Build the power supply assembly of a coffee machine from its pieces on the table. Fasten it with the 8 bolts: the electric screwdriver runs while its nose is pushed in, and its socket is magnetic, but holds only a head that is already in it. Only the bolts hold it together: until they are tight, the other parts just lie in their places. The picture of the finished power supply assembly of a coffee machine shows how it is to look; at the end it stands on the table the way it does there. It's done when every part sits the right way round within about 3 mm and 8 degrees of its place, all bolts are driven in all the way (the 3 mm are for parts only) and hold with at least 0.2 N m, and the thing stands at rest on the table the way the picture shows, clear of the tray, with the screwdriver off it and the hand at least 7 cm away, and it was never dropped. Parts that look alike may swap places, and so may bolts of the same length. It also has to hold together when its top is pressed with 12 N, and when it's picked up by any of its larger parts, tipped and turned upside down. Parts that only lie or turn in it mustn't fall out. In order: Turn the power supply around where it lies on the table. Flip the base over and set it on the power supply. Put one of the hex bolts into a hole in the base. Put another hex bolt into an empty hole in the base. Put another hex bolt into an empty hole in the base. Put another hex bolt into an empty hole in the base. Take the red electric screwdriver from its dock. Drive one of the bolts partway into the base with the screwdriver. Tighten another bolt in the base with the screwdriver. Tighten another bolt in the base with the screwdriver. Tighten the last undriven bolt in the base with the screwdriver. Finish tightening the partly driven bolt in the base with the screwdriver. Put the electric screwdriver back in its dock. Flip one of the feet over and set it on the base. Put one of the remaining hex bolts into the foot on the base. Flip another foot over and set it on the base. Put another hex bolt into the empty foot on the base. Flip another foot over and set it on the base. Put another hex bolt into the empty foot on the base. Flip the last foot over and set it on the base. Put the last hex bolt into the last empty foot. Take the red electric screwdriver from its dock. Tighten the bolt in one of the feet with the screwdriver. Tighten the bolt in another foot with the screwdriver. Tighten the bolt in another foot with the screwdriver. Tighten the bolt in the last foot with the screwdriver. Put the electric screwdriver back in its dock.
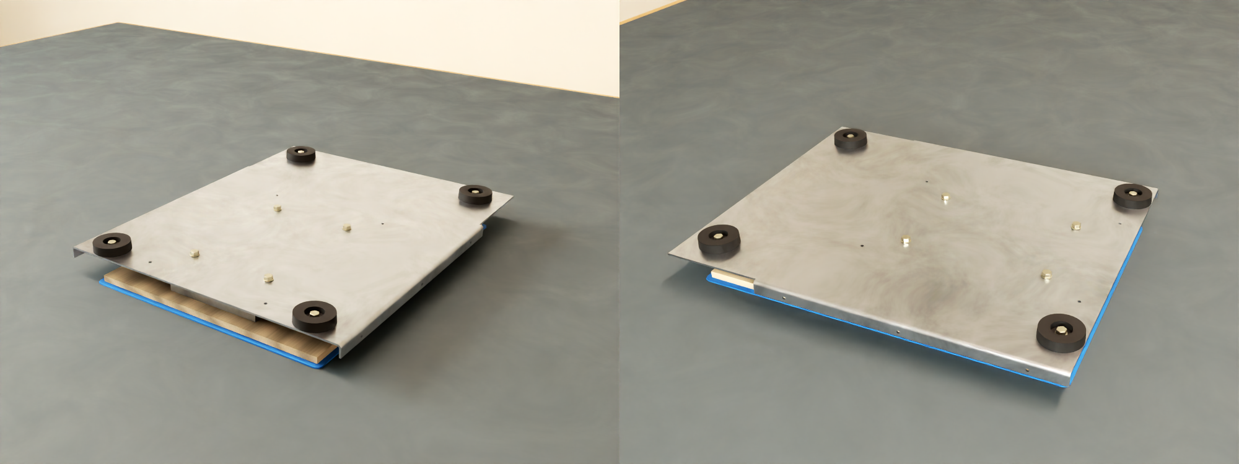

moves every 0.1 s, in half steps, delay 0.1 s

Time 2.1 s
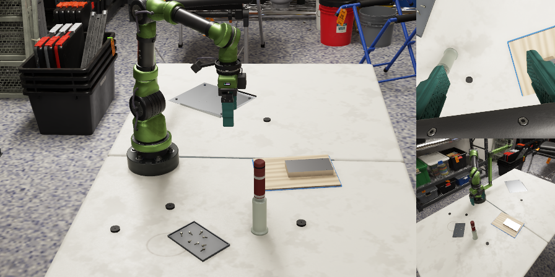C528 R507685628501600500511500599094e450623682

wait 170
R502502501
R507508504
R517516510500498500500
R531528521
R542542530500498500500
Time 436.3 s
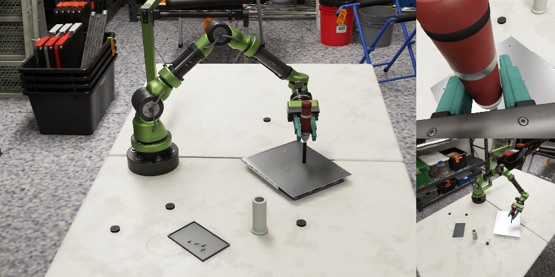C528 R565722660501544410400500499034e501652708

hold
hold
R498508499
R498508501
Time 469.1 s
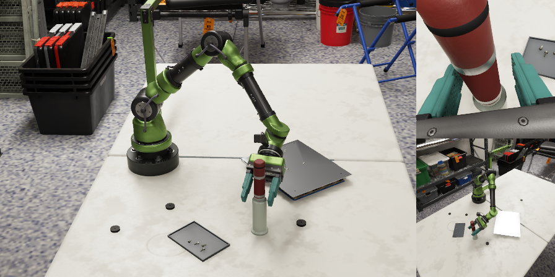C528 R521726586469544416406500535060e499648675

R525464561499500498500
R522462558499502496500
R514462542498508486500
R505464519495512476500
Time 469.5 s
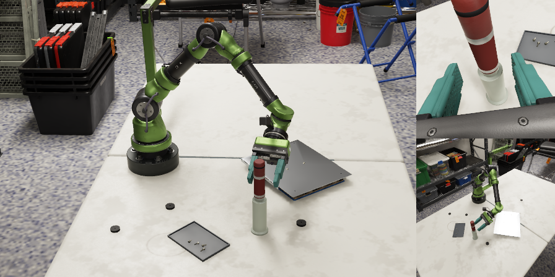C528 R527719598469544416406502535060e496643682

R501466504494514471500
R500464500493516469500
R500464500495516466500
R500466500495516466500
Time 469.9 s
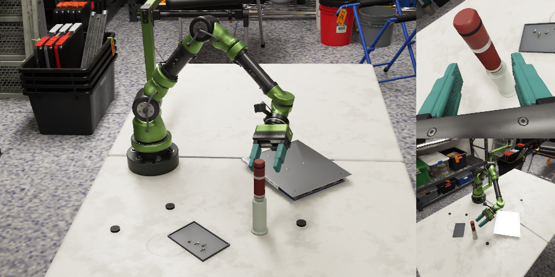C528 R527710601470547417413523544060e491639683

R502466499493516469500
R502466501493516469500
R500468500493516467500
R498468501493516467500
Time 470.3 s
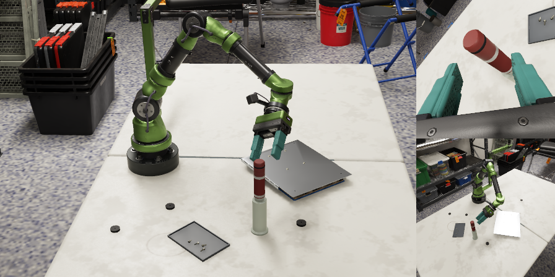C528 R528703601472551418428546553060e486636684

R498468501493516469500
R496466499495516468500
R491470498495518468500
R487474497494520471500
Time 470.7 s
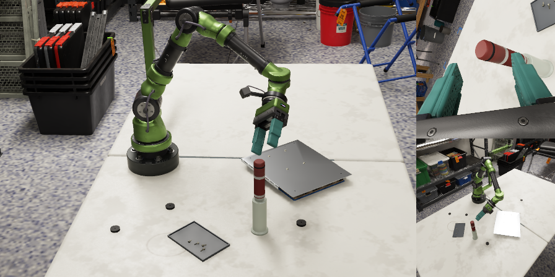C528 R527696601475553419449564558060e481632684

R481480497494522472500
R470486498496524472500
R462492496497524474500
R459498495497526476500
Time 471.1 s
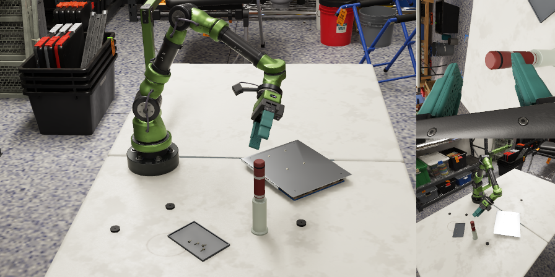C528 R523691601474556421475575561060e476630684

R457502495499528475500
R456502498499528475500
R454502498497528476500
R456500500496528478500
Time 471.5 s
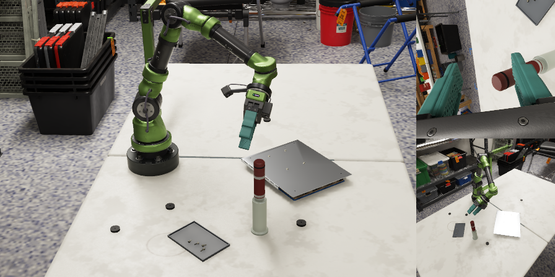C528 R513691600469560426503578562060e471628684

R458500497496528478500
R459502495496528478500
R459502495496528478500
R457502495496530478500
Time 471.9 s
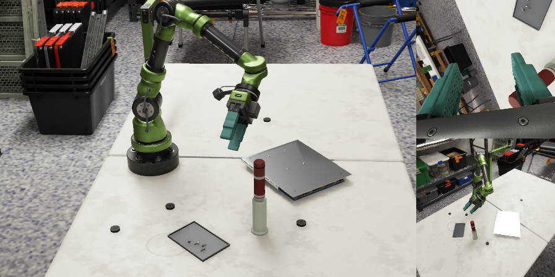C528 R504691599464563431530577556060e467627683

R458506497496530478500
R458510499497530482500
R458514499496532485500
R458518499494534485500
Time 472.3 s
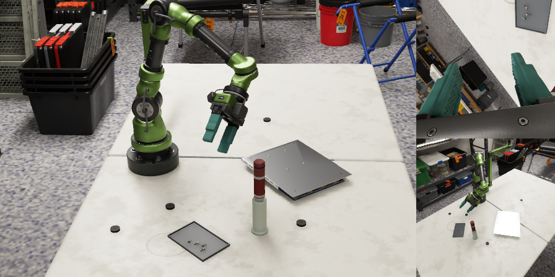C528 R493693599459568439556572542060e463626682

R460524499494534487500
R462526498493534490496
R462528498493534491500
R462528498493534491490
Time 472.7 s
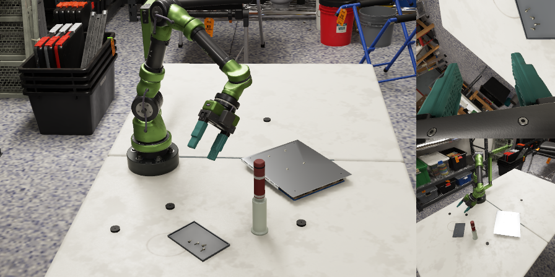C528 R485697598451569447570568524060e465626681

R462526498492536492500
R464526498490536493495
R462524498490534494500
R461524501490534494500
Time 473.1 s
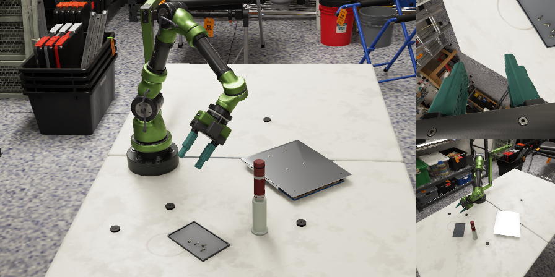C528 R477703598442569457577564499045e470628679

R461526502490534494500
R461526502490534494500
R463526502489534497500
R465526499489534497503
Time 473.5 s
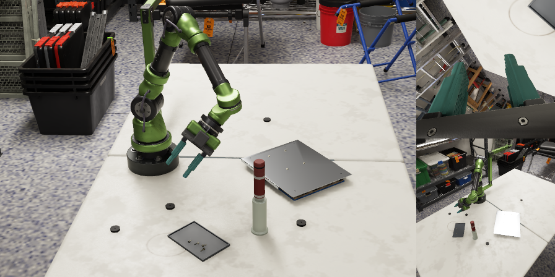C528 R468709598435569468576559473045e474630676

R465524499487534497500
R465524499487534499500
R466526499487534499500
R465526499487534499503
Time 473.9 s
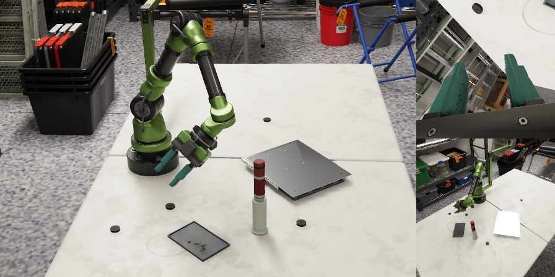C528 R460715598429567480566555449045e479634672

R465524499485534500496
R466524497485534500500
R468524498486534502500
R469526500486532502506
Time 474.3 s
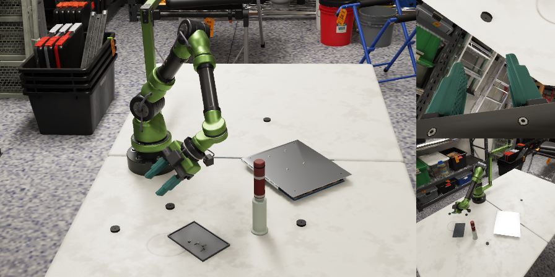C528 R452720598425566493549548428048e484638665

R467526501484532502500
R465524501485532504500
R467524501485532504500
R469524500483532505500
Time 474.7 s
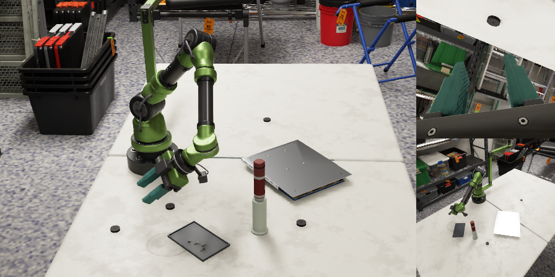C528 R445726598423563505527540413044e488644659

R467522501483532507500
R466524503483532507500
R466524503483532507500e499524467
R467524501483530507500
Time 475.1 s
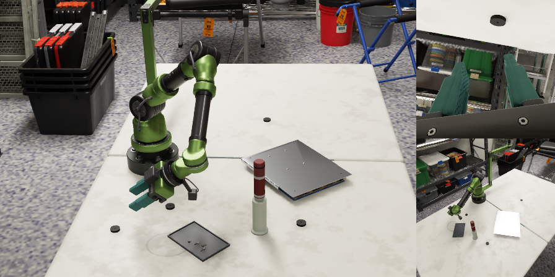C528 R437731599422561517502529404044e491651652

R468524498483530507500
R466522499482530509500
R466522499482530511500
R466524499484530511500
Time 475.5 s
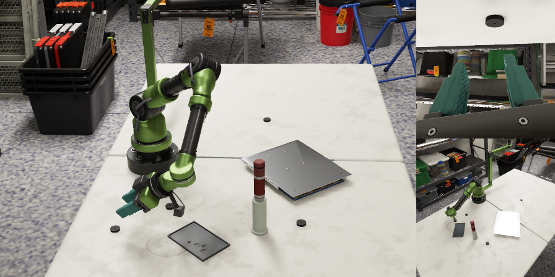C528 R430737599424559527477515404044e490657644

R470524498484528509500
R475522499485522506500
R485522500491514505500
R494522500
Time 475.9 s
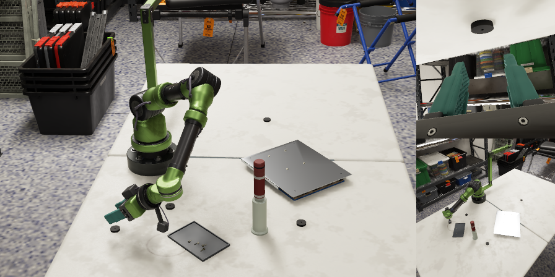C528 R423742598427557536457502410044e489664637

R500516500
R500508500500500500500
hold
hold
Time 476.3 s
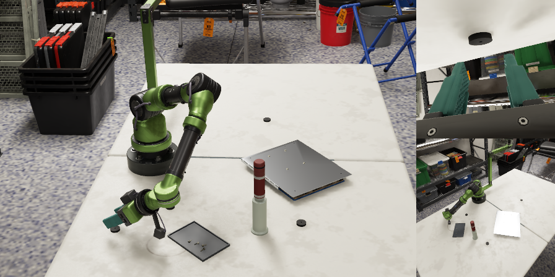C528 R422746598427557538454500411044e489667635

hold
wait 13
R500504500
R501512502
R501518502
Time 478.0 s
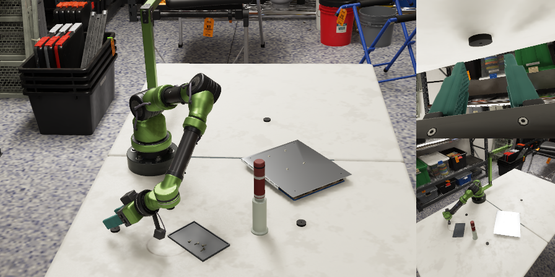C528 R422746598427557537454500411044e489667635

R501524502
R500524500500500500496
R498516501
R498508501
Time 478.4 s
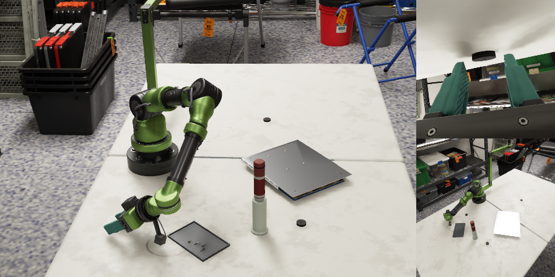C528 R422751599427557538454500411044e490670634

R500504500
hold
R500500500
R500500500500500500496
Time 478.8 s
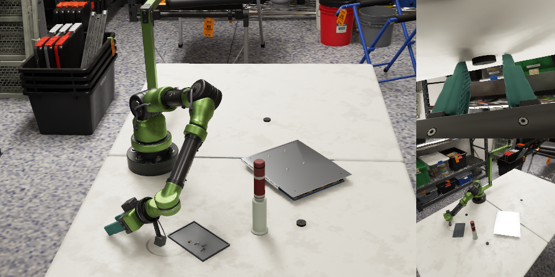C528 R422752599427557538454500411040e490671633

hold
R500500500500500500496
hold
R500500500500500500496
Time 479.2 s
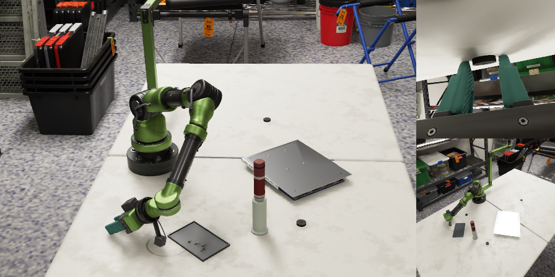C528 R422752599427557538454500411032e490671633

hold
R500500500500500500496
hold
R500500500500500500496
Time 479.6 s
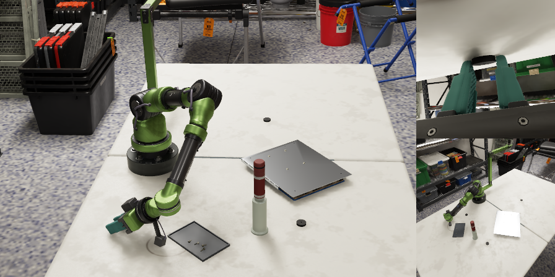C528 R422752599427557538454500411027e490671633

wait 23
R500494500
R498484501
R503476503499498496500
R514472506496494493500
R531478508494490487500
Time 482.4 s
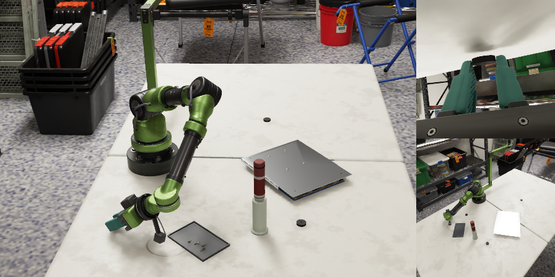C528 R422749599427558537455500411027e490668635

R547492512492486479500
R556502515491482475500
R561504518491480474500
R561504518492482471500
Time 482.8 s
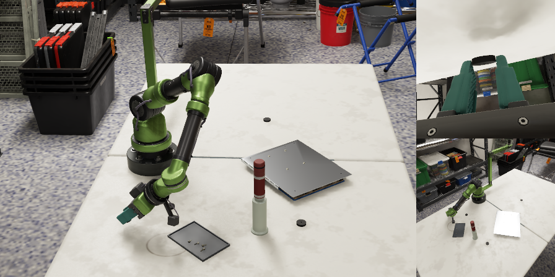C528 R432746601433570525465500406027e490657644

R561504518491482469500e471440543
R562504520494480471500
R564504522496480470500
R564504522496480470500
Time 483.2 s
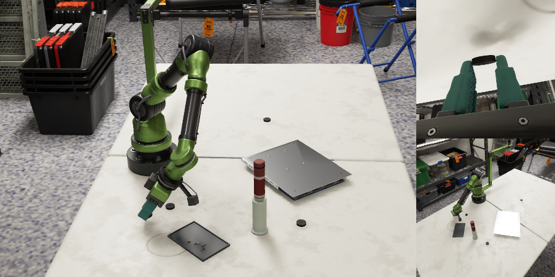C528 R446747606448584511479500402027e485644655

R565506523496480470500
R567506523498480469500
R566502519500482471500
R565500517502482470500
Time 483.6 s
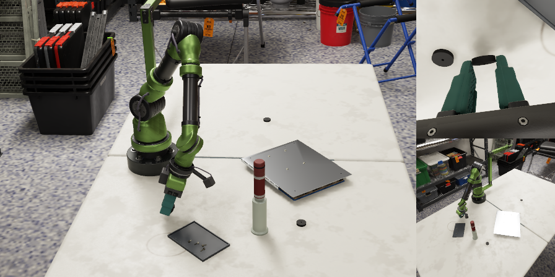C528 R461748611467595501495500400027e478636662

R567500519502480468500
R569500522502480468500
R567498525504480470500
R567496525507480471500
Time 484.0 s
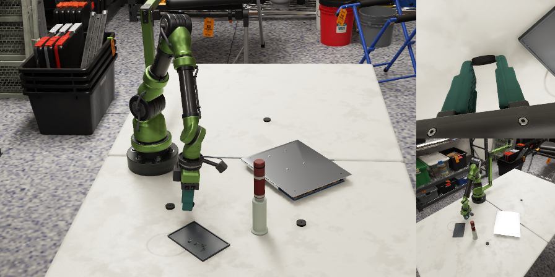C528 R476748615490599499510500401027e471632665

R565498523507480471500
R565498523506480469500
R565498525508480471500
R565498525510482470500
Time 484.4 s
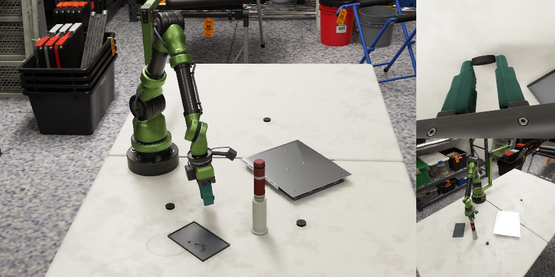C528 R490747620512599503526500403027e466630665

R565498525510482470500
R564498528511480472500
R563498532513478473500
R557500532514480475500
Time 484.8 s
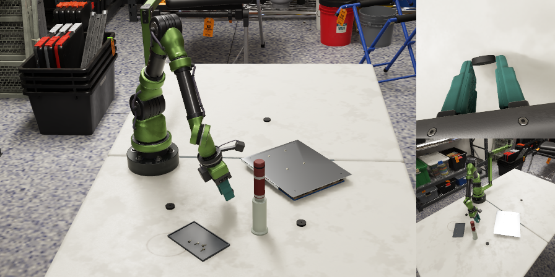C528 R505747626532594514540500408027e465631660

R545502527511484480500
R530510519506490486500
R515524510504496493500e502516470
R504528505
